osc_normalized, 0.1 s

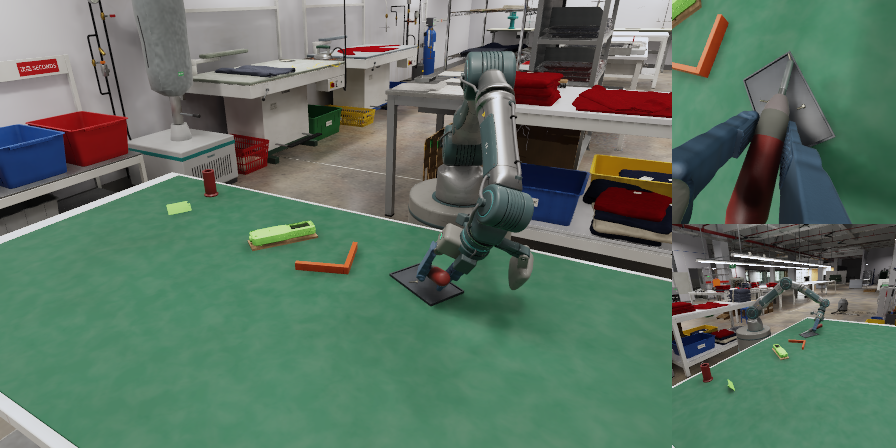R 594 127 36, -18 -48 -86, -32 85 -41, 32. Base. Camera 1448 383 588, -78 -47 -43, -50 86 -2

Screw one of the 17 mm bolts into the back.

[0.005, 0.003, 0.012, 0.005, 0.000, 0.004, 0.55, 0.000, 0.000, 0.000]
